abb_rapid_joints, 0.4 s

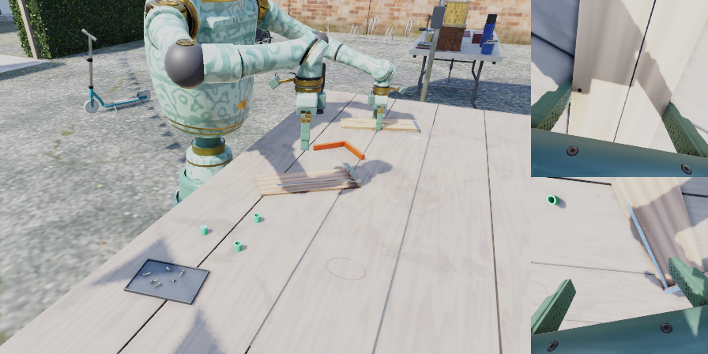R joints 85 49 -83 108 117 -110 74, 466 -230 195, 0 0 -100, -34 94 0, 110. L joints 56 46 -58 57 94 -90 51, 531 448 15, 0 0 -100, 32 -95 0, 102. Torso joints 329. Base. Camera 778 -1099 577, -39 79 -48, 90 44 0
T_ROB_R: MoveAbsJ [85.2,49.0,-82.8,107.5,117.4,-110.2,73.6], vmax, fine, tool0;
T_ROB_R: g_MoveTo 110.0;
T_ROB_L: MoveAbsJ [56.4,46.3,-58.4,56.9,93.6,-89.8,50.8], vmax, fine, tool0;
T_ROB_L: g_MoveTo 102.4;
Set_torso [328.8];
Set_base [0.0,0.0,0.0];

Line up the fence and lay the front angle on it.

T_ROB_R: MoveAbsJ [84.8,49.4,-82.1,107.3,117.5,-108.4,74.5], vmax, fine, tool0;
T_ROB_L: MoveAbsJ [56.7,47.1,-58.3,58.5,94.2,-91.0,52.1], vmax, fine, tool0;
T_ROB_L: g_MoveTo 92.7;
Set_base [0.0,0.2,0.0];
